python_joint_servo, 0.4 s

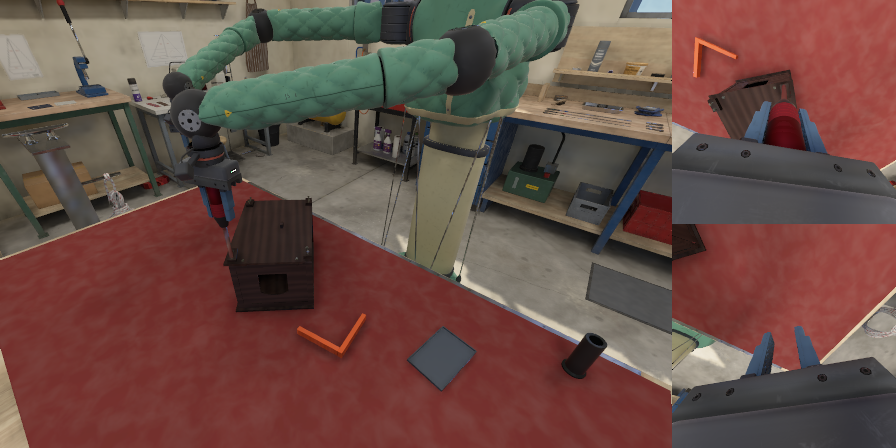R joints 90 65 -108 86 -89 72 -24, 800 -586 1042, 0 0 -100, 70 -71 0, 30. L joints 86 2 -99 48 91 -81 66, 995 -105 1076, 1 3 -100, 34 -94 -2, 37. Torso joints 871. Base. Camera 1266 454 1434, -63 -53 -56, -65 76 1
right.servo_j([1.573, 1.135, -1.879, 1.507, -1.556, 1.259, -0.413])
right.gripper.move(0.030)
left.servo_j([1.495, 0.032, -1.720, 0.832, 1.586, -1.412, 1.158])
left.gripper.move(0.037)
torso.move(0.871)
base.move(0.000, 0.000, 0.000)

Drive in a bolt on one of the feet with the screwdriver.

right.servo_j([1.573, 1.135, -1.879, 1.506, -1.555, 1.259, -0.414])
left.servo_j([1.487, 0.035, -1.708, 0.832, 1.595, -1.400, 1.151])
left.gripper.move(0.000)
